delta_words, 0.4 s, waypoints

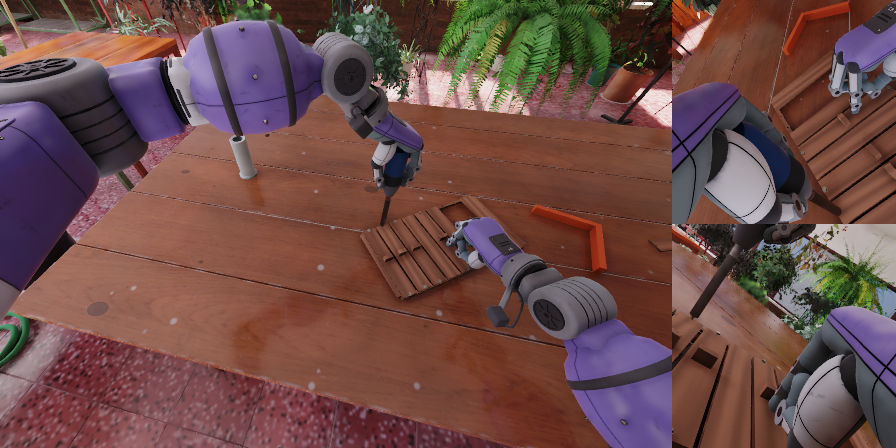R 242 449 323, -15 84 52, -24 -54 80, 0, tips 21 44 81, 17 47 124, 7 44 75, -10 40 66. L 105 330 382, -2 100 -2, -96 -3 -29, 27, tips 15 -27 124, 21 -69 125, 4 -69 124, -13 -65 122. Base. Head 13 50. Camera 476, 0 77 64, 100 0 0

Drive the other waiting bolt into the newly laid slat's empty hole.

R right 0t500500500i500501501m500500499r500500500 L left 1 down 3 close 15t502471489i499518494m501509496 B500500500 E499500
